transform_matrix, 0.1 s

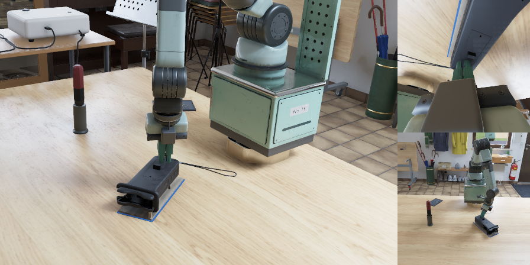R 362 19 845, -14 -23 -96, 88 -47 -2, 6. Camera 1019 914 1405, -59 -70 -40, -78 63 6
matrix: 0.448 0.883 -0.142 0.362 0.853 -0.469 -0.228 0.019 -0.268 -0.019 -0.963 0.845; gripper: 0.006

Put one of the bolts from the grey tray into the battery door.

matrix: 0.448 0.883 -0.142 0.360 0.853 -0.469 -0.228 0.016 -0.268 -0.019 -0.963 0.842; gripper: 0.000
